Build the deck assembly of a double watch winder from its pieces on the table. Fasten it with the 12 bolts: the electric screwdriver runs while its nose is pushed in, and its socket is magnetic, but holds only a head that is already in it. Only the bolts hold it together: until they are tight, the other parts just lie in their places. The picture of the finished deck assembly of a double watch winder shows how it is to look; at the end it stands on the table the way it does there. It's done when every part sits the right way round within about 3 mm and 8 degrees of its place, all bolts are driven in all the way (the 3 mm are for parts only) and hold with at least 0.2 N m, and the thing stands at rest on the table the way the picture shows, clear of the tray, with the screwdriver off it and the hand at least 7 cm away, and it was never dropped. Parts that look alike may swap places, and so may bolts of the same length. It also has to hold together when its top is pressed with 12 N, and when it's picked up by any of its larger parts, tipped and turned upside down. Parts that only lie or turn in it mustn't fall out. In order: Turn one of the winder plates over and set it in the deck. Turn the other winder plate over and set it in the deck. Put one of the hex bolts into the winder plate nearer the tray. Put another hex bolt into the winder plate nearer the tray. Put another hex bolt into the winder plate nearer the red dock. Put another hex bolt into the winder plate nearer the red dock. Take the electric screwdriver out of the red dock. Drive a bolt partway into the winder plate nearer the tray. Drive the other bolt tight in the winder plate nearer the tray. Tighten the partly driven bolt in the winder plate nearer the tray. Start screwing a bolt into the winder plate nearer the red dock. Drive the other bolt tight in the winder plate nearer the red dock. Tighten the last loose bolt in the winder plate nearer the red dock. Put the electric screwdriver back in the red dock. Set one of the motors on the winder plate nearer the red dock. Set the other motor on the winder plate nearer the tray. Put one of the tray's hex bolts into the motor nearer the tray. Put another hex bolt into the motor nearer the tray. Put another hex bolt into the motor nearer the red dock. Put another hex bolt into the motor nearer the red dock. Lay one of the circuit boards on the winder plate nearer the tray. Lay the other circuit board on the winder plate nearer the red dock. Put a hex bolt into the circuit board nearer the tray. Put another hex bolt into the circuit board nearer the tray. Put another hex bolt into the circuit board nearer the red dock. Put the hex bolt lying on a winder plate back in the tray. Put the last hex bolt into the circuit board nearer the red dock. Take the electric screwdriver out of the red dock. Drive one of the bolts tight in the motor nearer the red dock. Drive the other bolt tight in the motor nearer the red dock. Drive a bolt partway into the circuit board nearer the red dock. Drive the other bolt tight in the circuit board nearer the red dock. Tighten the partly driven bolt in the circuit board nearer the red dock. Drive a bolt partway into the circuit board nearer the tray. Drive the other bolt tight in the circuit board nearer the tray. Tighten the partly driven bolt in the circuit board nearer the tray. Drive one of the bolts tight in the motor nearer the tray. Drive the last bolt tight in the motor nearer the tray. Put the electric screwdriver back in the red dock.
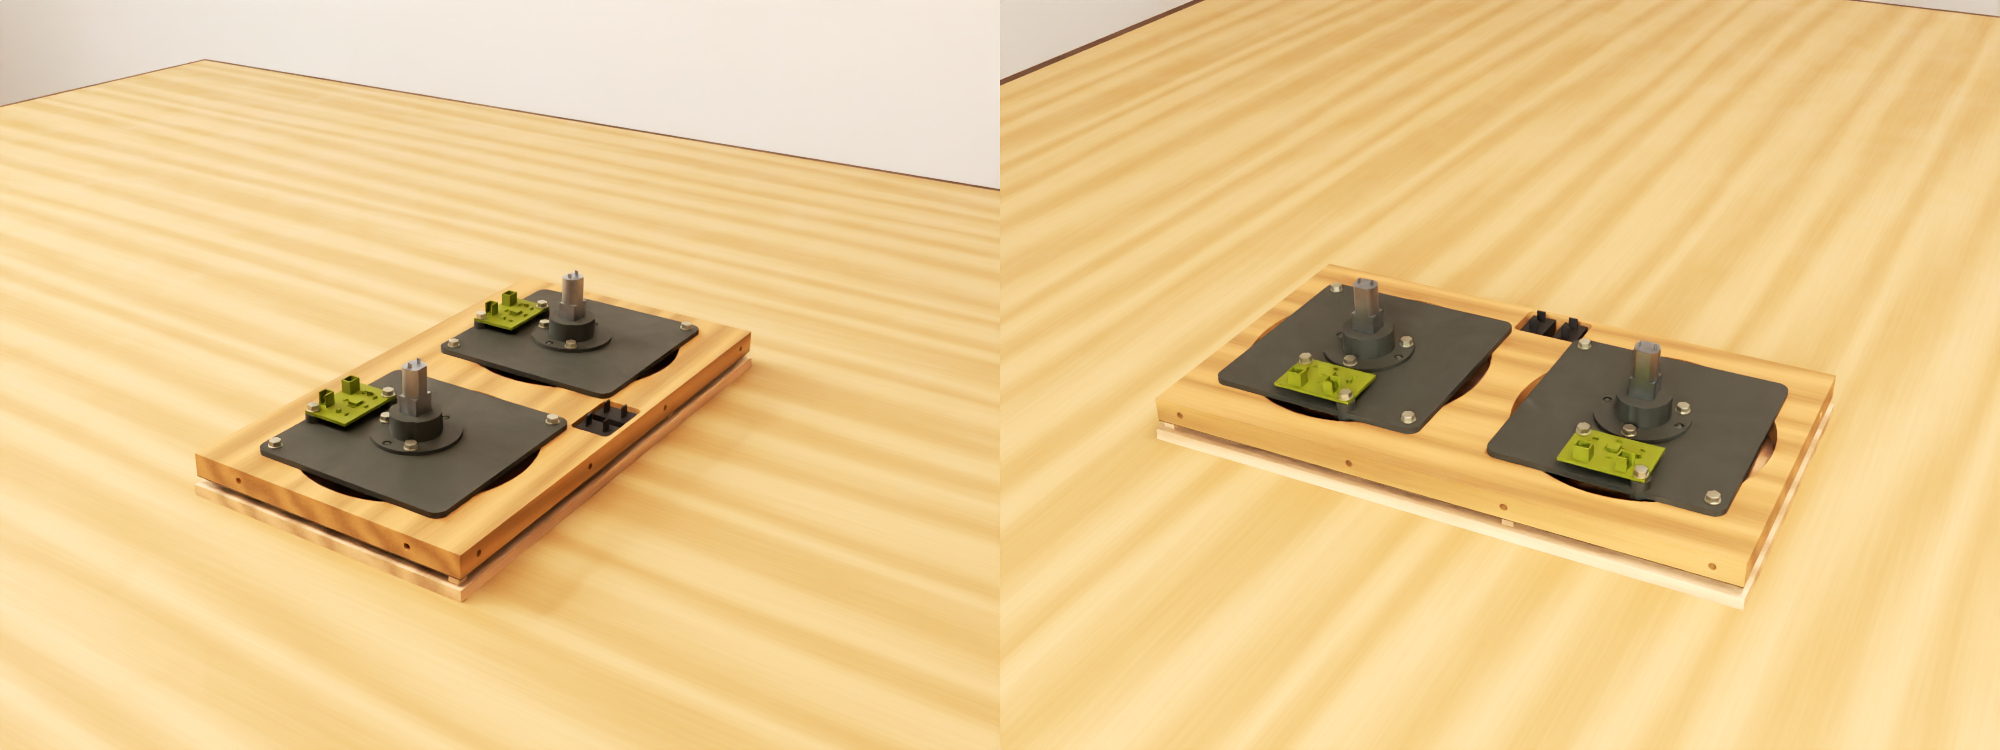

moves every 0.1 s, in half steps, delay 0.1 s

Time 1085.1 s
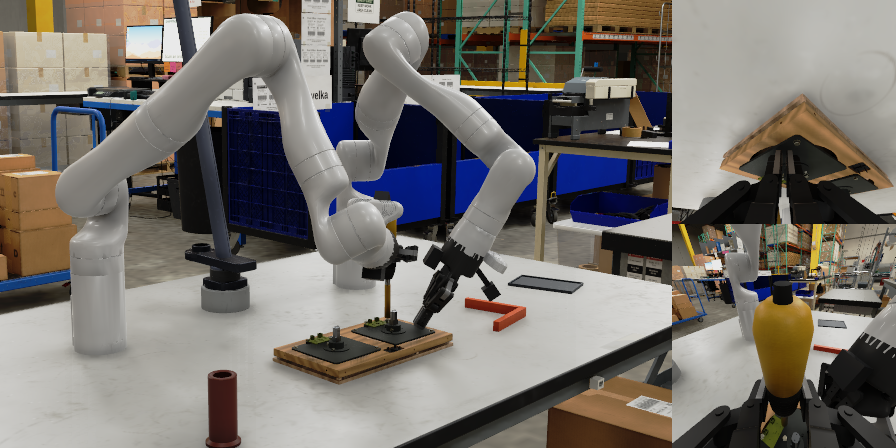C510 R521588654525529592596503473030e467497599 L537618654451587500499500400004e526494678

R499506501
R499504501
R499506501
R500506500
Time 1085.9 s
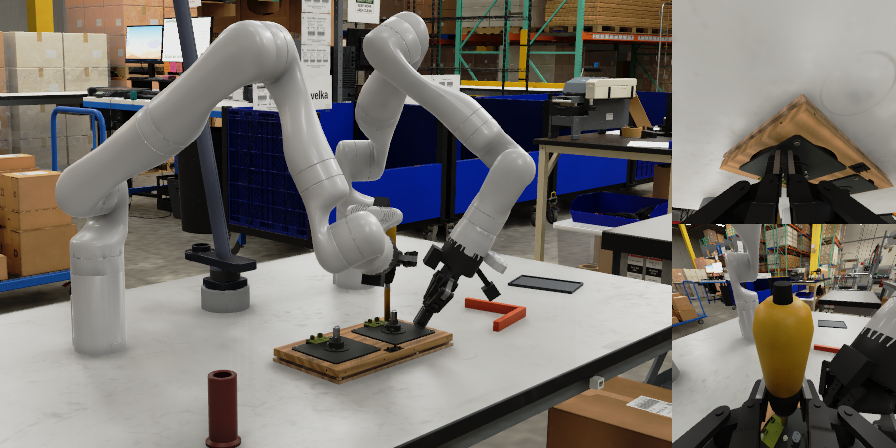C510 R521590654525529592596503473030e468499599 L537618654451587500499500400004e526494678

R497506503
R497506500
R497506500499500501500
R500506508491500503500
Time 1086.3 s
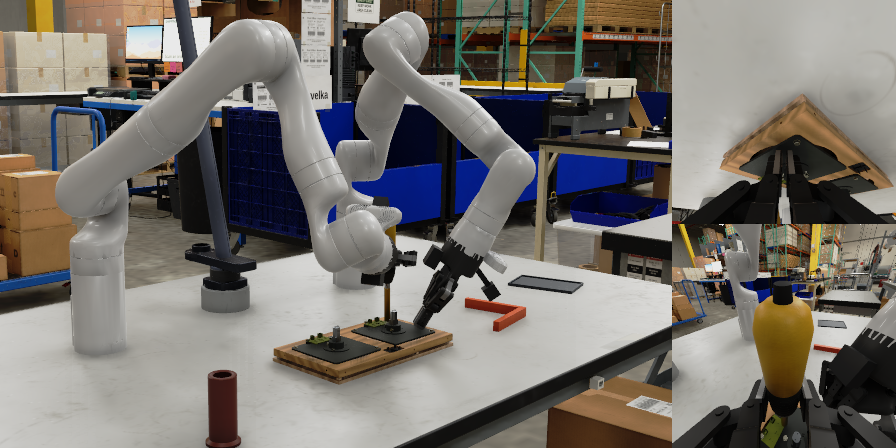C510 R521590654525529592596502473030e467498599 L537618654451587500499500400004e526494678

R501504518484500504500
R501502524479498503500
R501504524479500503500
R499504523480500502500
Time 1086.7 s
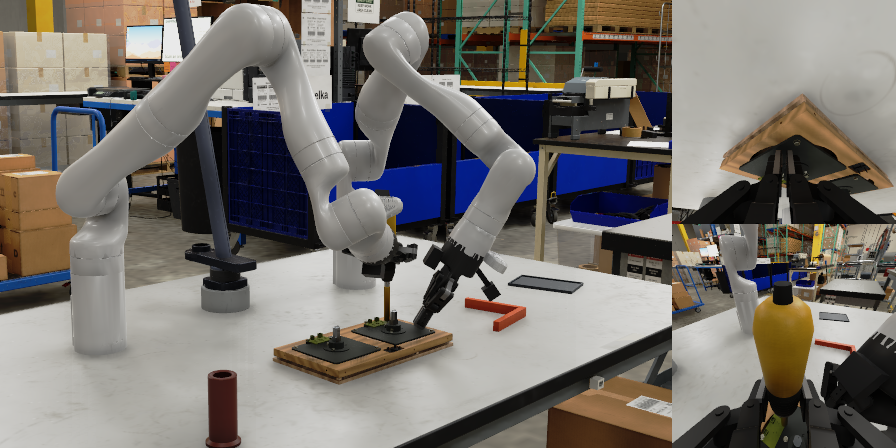C510 R522589658525541588596500473030e465490607 L537618654451587500499500400004e526494678

R499506520483500502500
R500506511489500502500
hold
hold
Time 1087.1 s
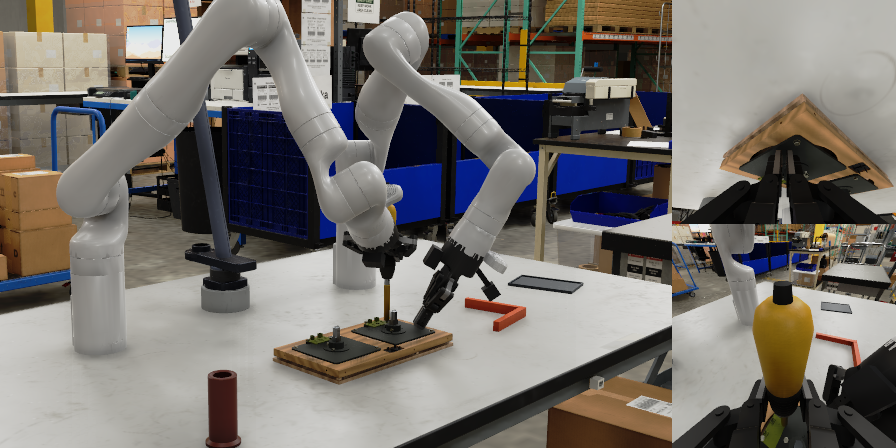C510 R522589661524548584596499473030e464485613 L537618654451587500499500400004e526494678

hold
hold
hold
hold
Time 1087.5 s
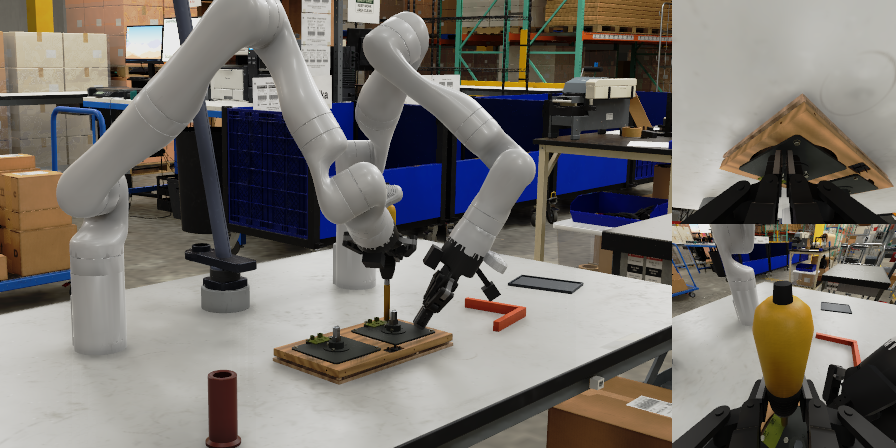C510 R522589661524548584596499473030e464486613 L537618654451587500499500400004e526494678

hold
R499510499
R499512499
R499512499
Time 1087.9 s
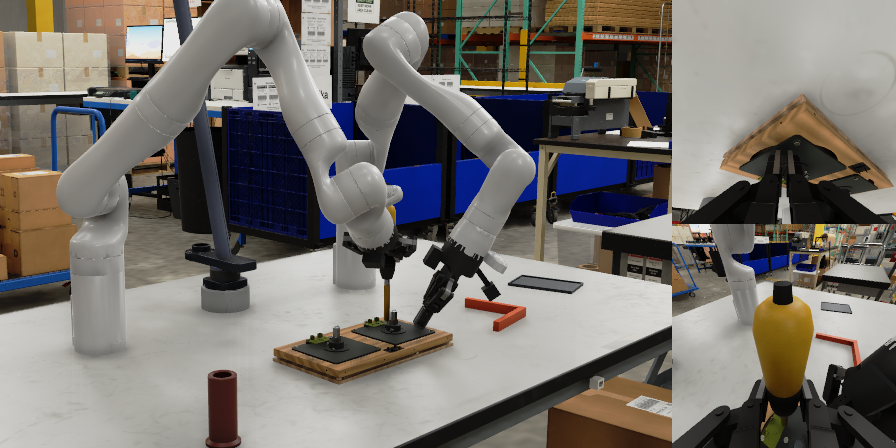C510 R522590661524548584596499473030e464486613 L537618654451587500499500400004e526494678

R499512499
hold
R497512500
R496512498
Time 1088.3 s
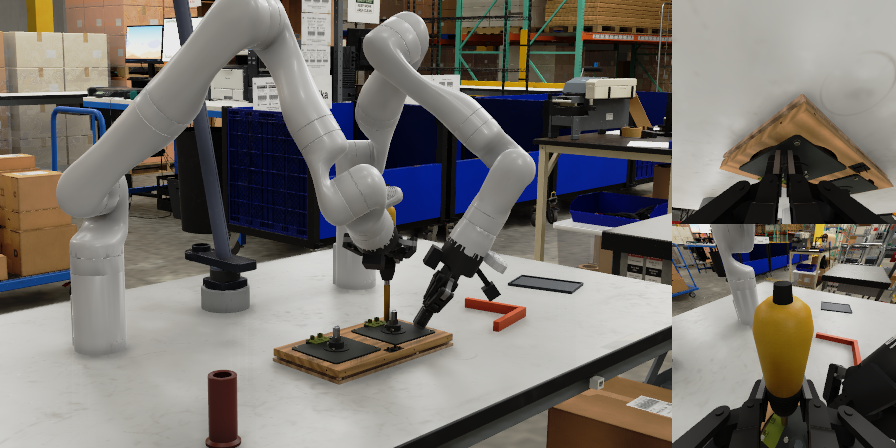C510 R522590661524548584596499473030e464486612 L537618654451587500499500400004e526494678

R496512498
R497512497
hold
hold
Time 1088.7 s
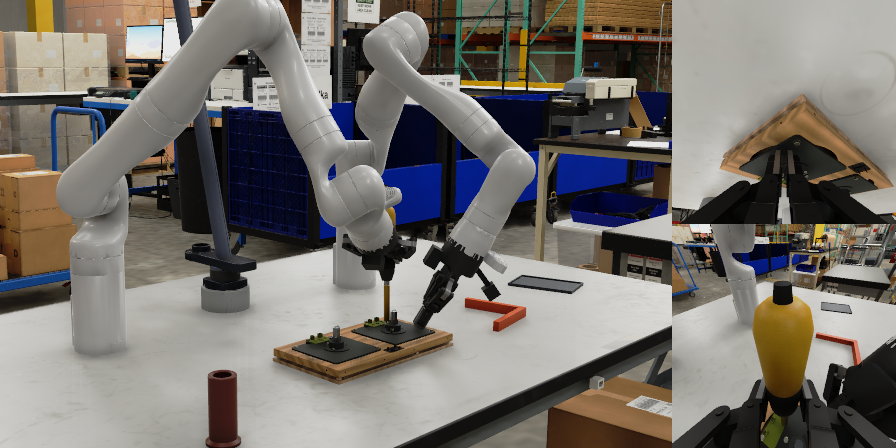C510 R521590661524548585596498473030e464486612 L537618654451587500499500400004e526494678

R499514499
hold
hold
hold
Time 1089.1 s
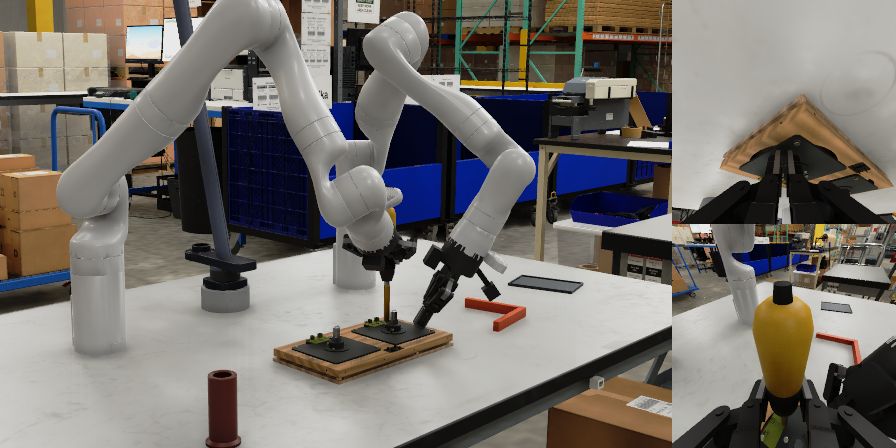C510 R522590661524548584596499473030e464486612 L537618654451587500499500400004e526494678

R499514499
hold
R497514497
R497516497
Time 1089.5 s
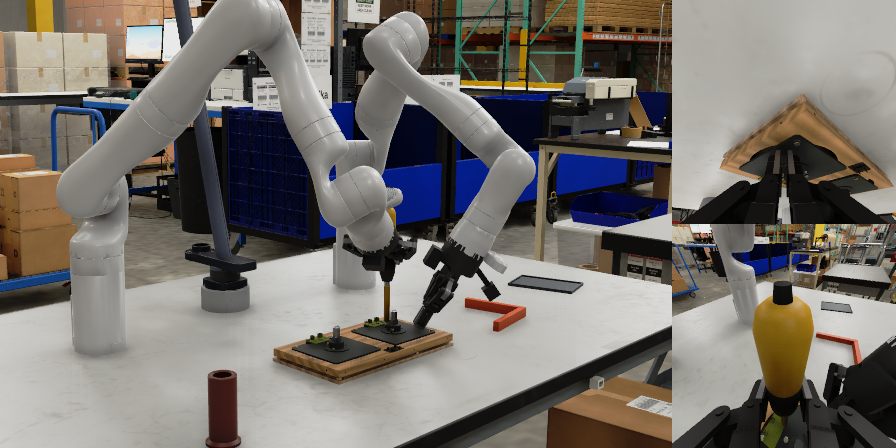C510 R522591661524548585596499473030e464487612 L537618654451587500499500400004e526494678

hold
hold
hold
hold
